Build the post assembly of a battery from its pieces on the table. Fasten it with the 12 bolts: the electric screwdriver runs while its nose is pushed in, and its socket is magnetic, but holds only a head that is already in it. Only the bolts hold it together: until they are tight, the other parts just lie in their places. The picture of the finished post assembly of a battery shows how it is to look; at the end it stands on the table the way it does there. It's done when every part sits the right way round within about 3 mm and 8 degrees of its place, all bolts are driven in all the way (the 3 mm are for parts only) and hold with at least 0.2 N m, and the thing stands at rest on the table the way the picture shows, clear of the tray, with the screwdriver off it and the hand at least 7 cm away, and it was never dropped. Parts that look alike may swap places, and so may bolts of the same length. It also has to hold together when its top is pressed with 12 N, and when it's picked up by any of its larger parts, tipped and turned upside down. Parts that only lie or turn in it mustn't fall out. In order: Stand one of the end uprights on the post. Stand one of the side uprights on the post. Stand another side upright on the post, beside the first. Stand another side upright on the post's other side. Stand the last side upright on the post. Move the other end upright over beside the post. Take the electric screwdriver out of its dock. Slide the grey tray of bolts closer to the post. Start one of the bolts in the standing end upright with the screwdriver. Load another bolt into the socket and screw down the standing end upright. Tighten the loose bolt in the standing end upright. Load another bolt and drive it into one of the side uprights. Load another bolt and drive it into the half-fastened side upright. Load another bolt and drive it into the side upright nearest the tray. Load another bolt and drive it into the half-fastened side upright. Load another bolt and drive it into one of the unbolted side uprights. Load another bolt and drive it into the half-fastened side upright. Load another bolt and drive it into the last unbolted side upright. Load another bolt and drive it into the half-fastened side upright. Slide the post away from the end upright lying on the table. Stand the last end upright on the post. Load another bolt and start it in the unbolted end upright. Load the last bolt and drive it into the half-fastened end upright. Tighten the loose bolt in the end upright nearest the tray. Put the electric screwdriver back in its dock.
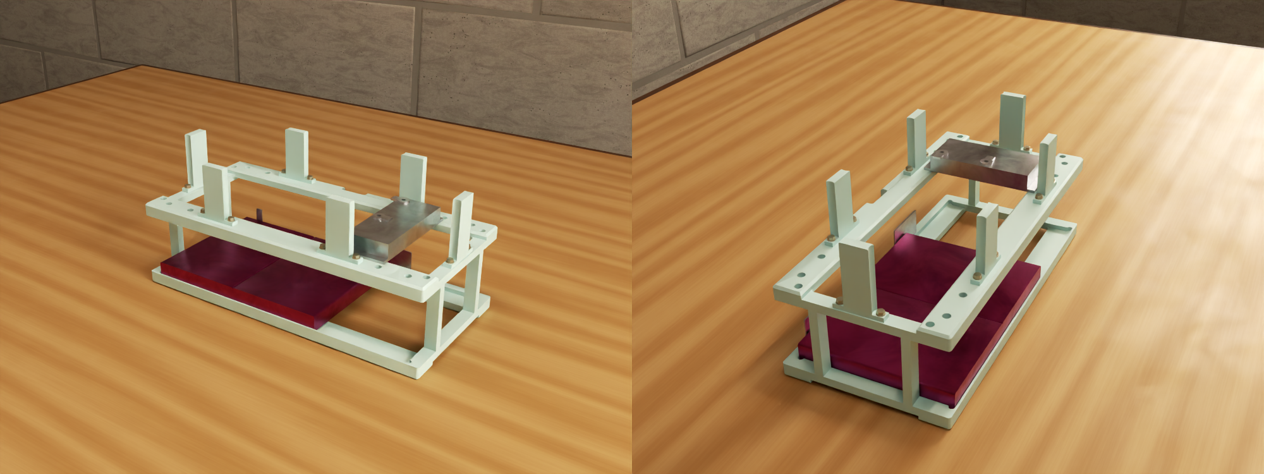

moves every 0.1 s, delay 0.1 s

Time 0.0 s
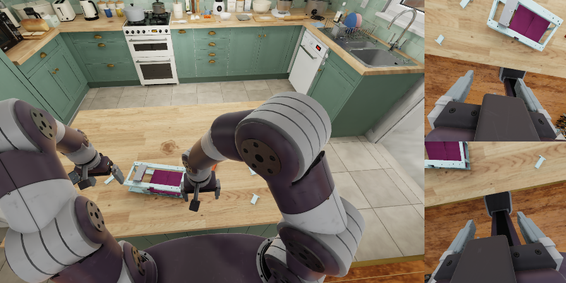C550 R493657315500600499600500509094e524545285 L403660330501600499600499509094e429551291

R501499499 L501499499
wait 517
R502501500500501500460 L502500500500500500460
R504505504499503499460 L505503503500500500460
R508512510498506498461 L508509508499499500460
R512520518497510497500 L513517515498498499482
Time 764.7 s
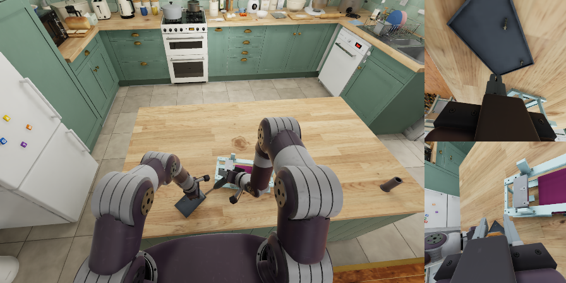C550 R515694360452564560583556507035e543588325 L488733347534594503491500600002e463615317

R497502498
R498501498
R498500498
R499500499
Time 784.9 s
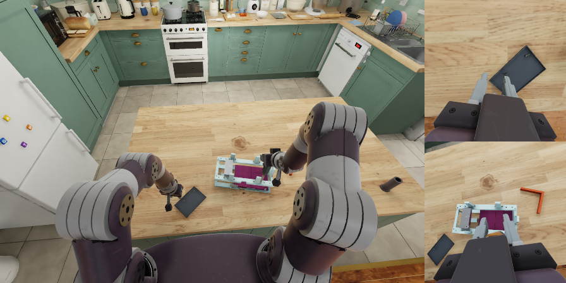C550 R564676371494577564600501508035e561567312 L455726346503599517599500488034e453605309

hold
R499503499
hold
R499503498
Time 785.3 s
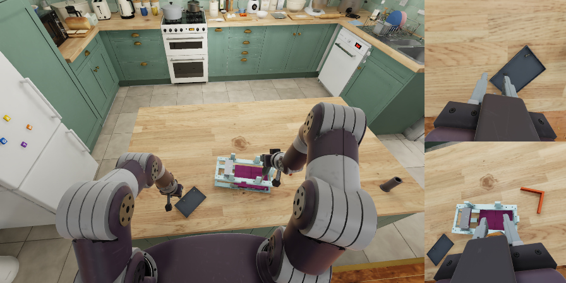C550 R564677371494577564600501508035e561567312 L455726346503599517599500488034e453605310

hold
hold
hold
hold
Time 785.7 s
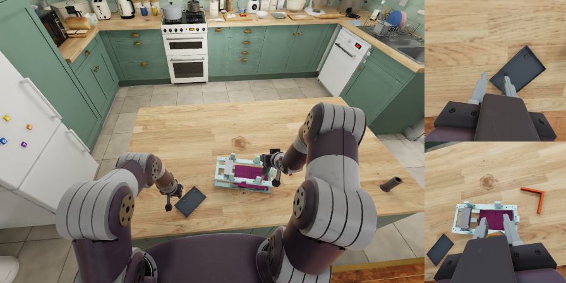C550 R564677372494577564600501508035e561567312 L455726346503599517599500488034e453605310

R500503498
hold
hold
hold
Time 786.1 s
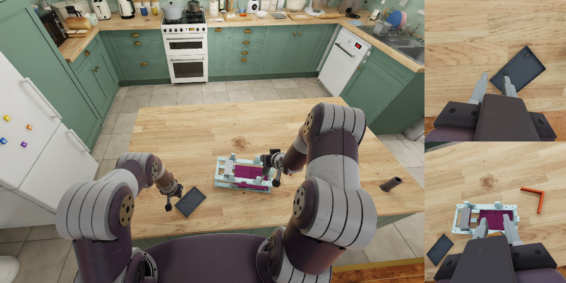C550 R564677371494576564600501508035e562568312 L455726346503599517599500488034e454605310

hold
hold
R499503498
hold
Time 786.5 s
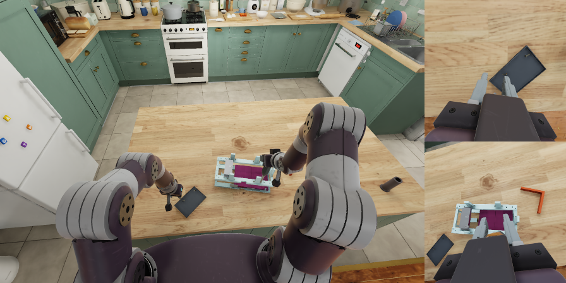C550 R564677371494577564600502508035e562568312 L455726346503599517599500488034e453605309

hold
hold
hold
hold
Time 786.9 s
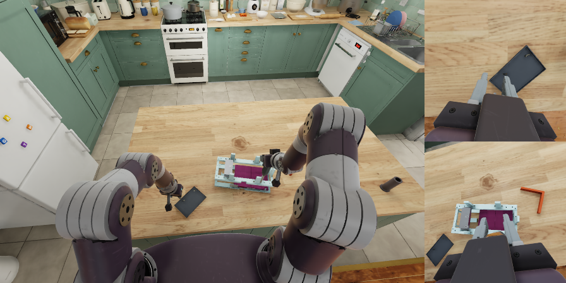C550 R564677371494577564600501508035e562568312 L455726346503599517599500488034e453605310

hold
R499503498
hold
hold
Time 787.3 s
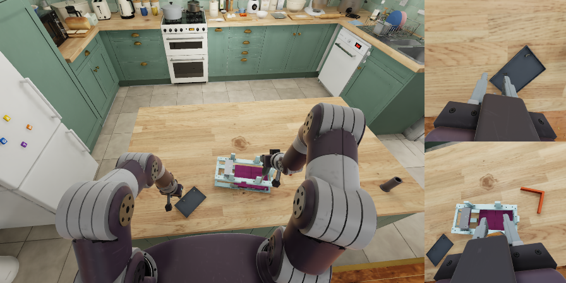C550 R564677371494576564600501508035e562568312 L455726346503599517599500488034e453605310

R500503498
hold
hold
R499503499
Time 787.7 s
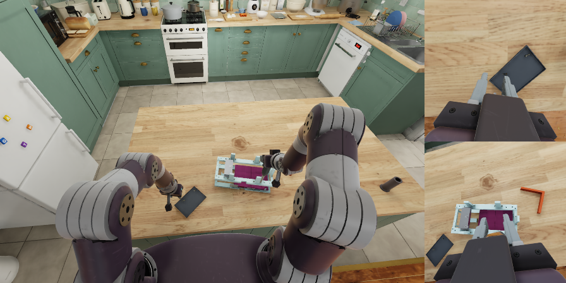C550 R564678371494576564600501508035e562568313 L455726346503599517599500488034e453605310

hold
hold
hold
hold
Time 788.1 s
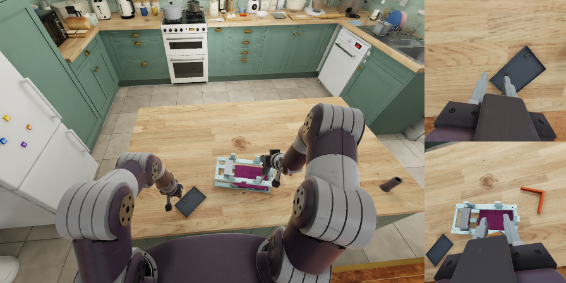C550 R564678371494577564600501508035e562568312 L455726346503599517599500488034e453605310

R500503498
hold
hold
hold
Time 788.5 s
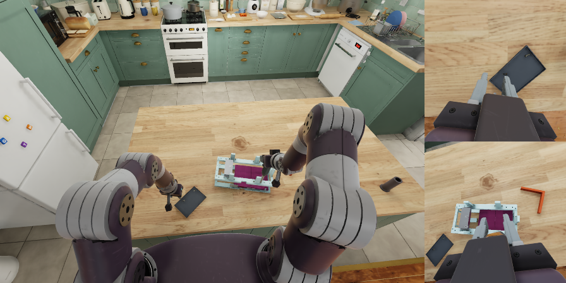C550 R564678371494577564600501508035e562568312 L455726346503599517599500488034e453605310

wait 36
R499502498
R499498498
R500492498
R504482497
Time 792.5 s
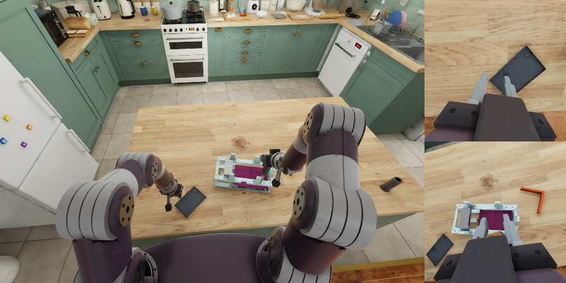C550 R564677371494577564600501508035e561568312 L455726346503599517599500488034e453605309

R509471497
R514467496
R518468497
R520471499
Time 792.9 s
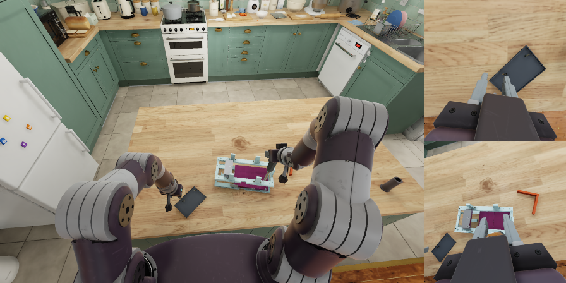C550 R569666370493577564600502508035e562560306 L455726345503599517599500488034e453605309

R520474500500500499500
R515481500500500498500
R509488499
R503493498
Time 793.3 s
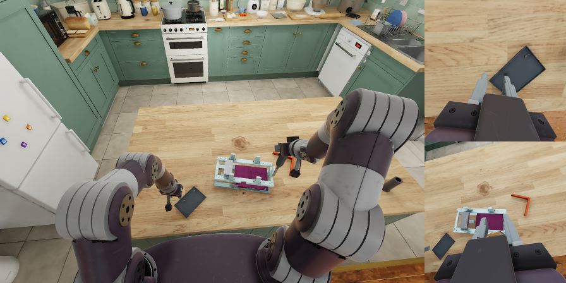C550 R576657370494577564600501508035e564553301 L455726345502599517599500488034e453605309

hold
R499498499500500499500
hold
hold
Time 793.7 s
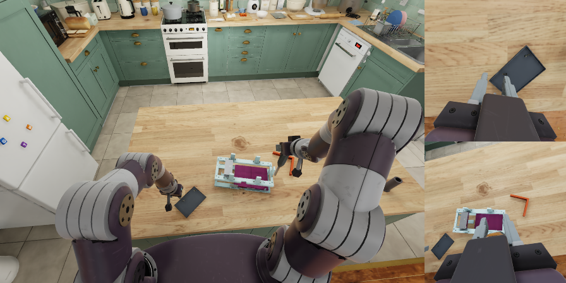C550 R577656370495577564600500508035e564552300 L455726345502599517599500488034e453605309

hold
B500497500
B500489500
B500476500
B500463500
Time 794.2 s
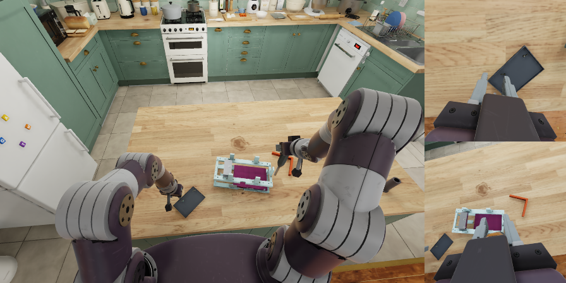C550 R577656370496577564600499508035e565552300 L456726346503599517599499488034e454605309

B500453500
B500445500
B500440500
B500439500
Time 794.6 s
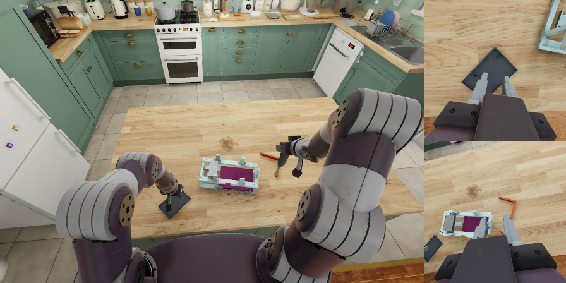C550 R577656370495577564600500508035e561553300 L455726345502599517599500488034e450605309

B500441500
B500447500
B500455500
B500466500
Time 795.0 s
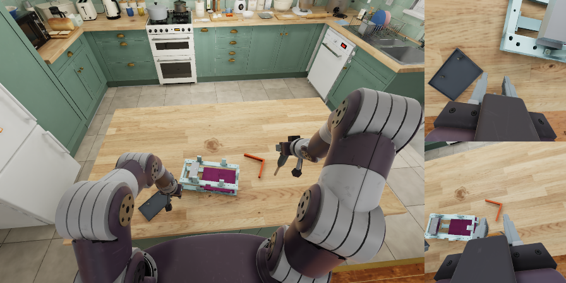C550 R576656370495577564600500508035e560552300 L454726345502599517599500488034e449605309

B500479500
hold
hold
hold
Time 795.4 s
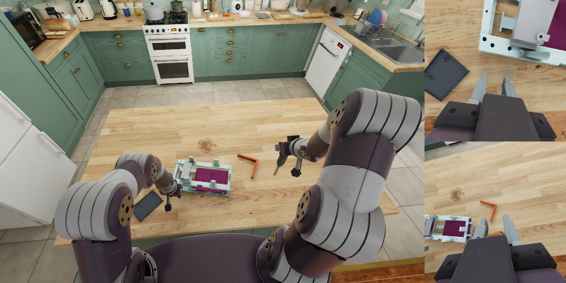C550 R575656370495577564600500508035e562552300 L454726345502599517599500488034e451605309

hold
hold
hold
hold
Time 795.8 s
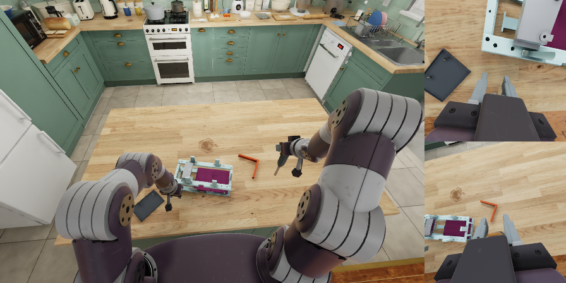C550 R577656370495577564600500508035e564553300 L455726345502599517599500488034e453605309

hold
hold
hold
hold
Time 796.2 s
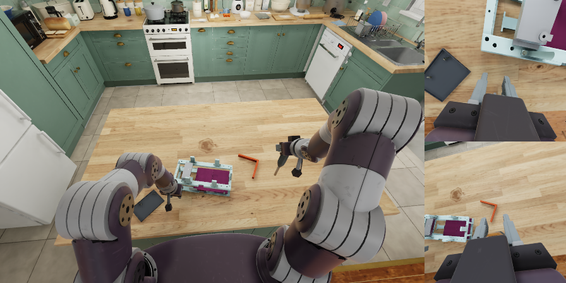C550 R577656370495577564600500508035e565553300 L455726345503599517599500488034e453605309

hold
hold
hold
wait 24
L499495501
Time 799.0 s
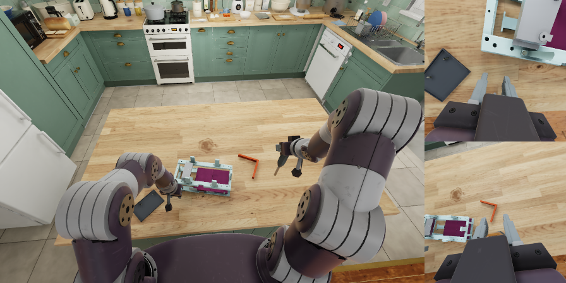C550 R576656370495577564600500508035e564553300 L455726345502599517599500488034e453605309

L499489504
L498479510499500499500
L498469516498500498500
L497468524
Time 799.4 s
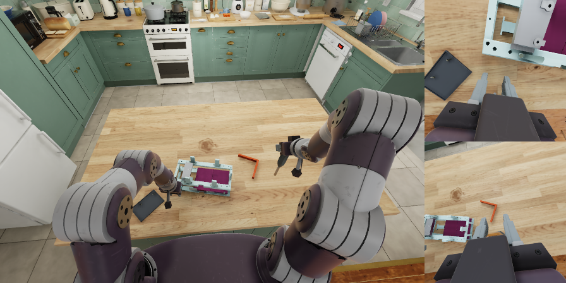C550 R576656370495577564600500508035e564553300 L455721348503599516599499488034e453601309

L496473532
L496484540
L496495545501500500500
L496507542502500501500
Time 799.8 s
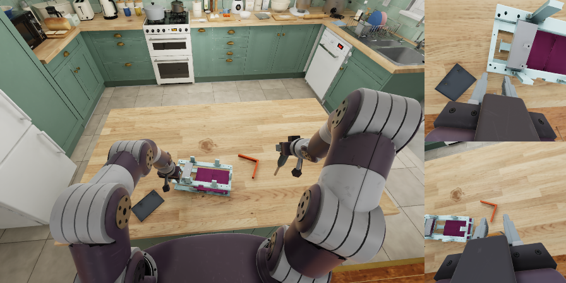C550 R576656371495577564600500508035e564553301 L453710362504599515599498488034e452597313

L497516536
L498516525502500501500
L498511513
L499505505
